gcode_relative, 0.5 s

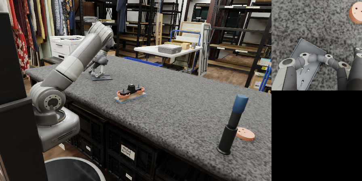R 544 264 10, -39 9 -92, 10 99 6, 0, tips 0 -11 158, 30 118 162, 0 8 160, -30 119 162. Base. Camera -236 -680 427, 75 53 -40, 60 -80 7

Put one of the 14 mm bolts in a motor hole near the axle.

G91 G1 X2.3 Y-0.7 Z4.0
M100 (thumb) 0.0 5.2 -4.4
M100 (index) 0.0 -12.5 8.5
M100 (middle) 0.0 -8.8 -5.6
M100 (ring) 0.0 -6.5 4.5
